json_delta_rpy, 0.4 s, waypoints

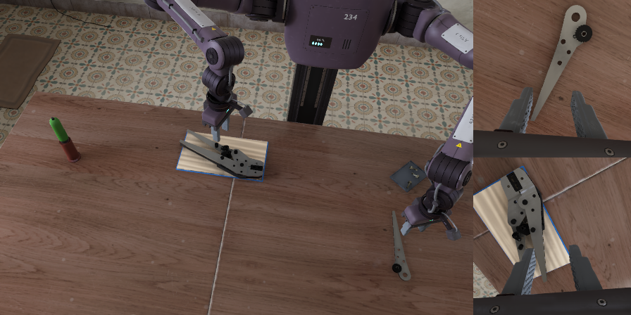R 421 -294 259, 0 0 -100, 92 -39 0, 38. L 580 293 116, 0 0 -100, 36 -93 0, 43. Base. Camera 1149 -153 1170, -58 -7 -81, -14 99 1

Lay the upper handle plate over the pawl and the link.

{"right": {"position": {"x": -0.1, "y": 0.1, "z": 0.0}, "rotation": {"roll": -0.5, "pitch": 0.1, "yaw": 0.0}}, "left": {"position": {"x": 23.1, "y": -2.3, "z": -50.6}, "rotation": {"roll": 0.0, "pitch": 0.0, "yaw": -18.9}}, "base": {"forward": 0.0, "left": -0.1, "turn_left": 0.0}}
